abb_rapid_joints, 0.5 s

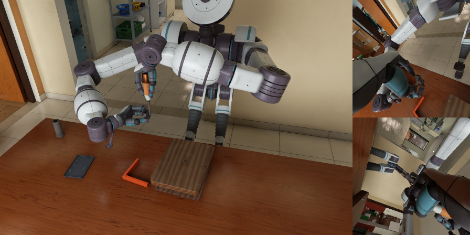R joints 96 57 -77 97 -14 108 0, 520 -177 242, -35 94 -4, -93 -34 11, 0, tips 26 49 133, 28 65 135, 9 55 83. L joints 125 17 -76 103 -63 77 143, 523 -181 365, 5 4 -100, 57 82 6, 25, tips 21 -34 152, 33 -80 154, 9 -78 154. Torso joints 392. Base. Camera 1537 259 971, -79 -24 -56, -28 96 -2
T_ROB_R: MoveAbsJ [95.7,57.0,-77.1,97.1,-14.3,108.0,0.0], vmax, fine, tool0;
T_ROB_R: g_MoveTo 0.0;
T_ROB_R: Set_thumb [25.8,49.1,132.9];
T_ROB_R: Set_index [27.8,65.5,135.0];
T_ROB_R: Set_middle [9.0,55.2,82.9];
T_ROB_L: MoveAbsJ [125.3,16.9,-75.6,103.4,-62.5,76.6,143.3], vmax, fine, tool0;
T_ROB_L: g_MoveTo 24.5;
T_ROB_L: Set_thumb [21.0,-34.0,152.5];
T_ROB_L: Set_index [33.4,-79.7,153.9];
T_ROB_L: Set_middle [8.7,-78.1,153.7];
Set_torso [392.0];
Set_base [0.0,0.0,0.0];

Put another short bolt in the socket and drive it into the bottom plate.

T_ROB_R: MoveAbsJ [95.8,57.1,-77.1,97.2,-14.3,108.0,0.2], vmax, fine, tool0;
T_ROB_R: Set_thumb [24.9,51.6,131.4];
T_ROB_R: Set_index [28.6,63.3,133.3];
T_ROB_R: Set_middle [9.1,55.3,83.0];
T_ROB_L: MoveAbsJ [124.9,17.0,-75.8,103.7,-62.8,76.3,143.3], vmax, fine, tool0;
T_ROB_L: g_MoveTo 9.4;
T_ROB_L: Set_thumb [24.3,-56.9,145.6];
T_ROB_L: Set_index [31.1,-64.7,149.0];
T_ROB_L: Set_middle [8.5,-69.8,150.6];
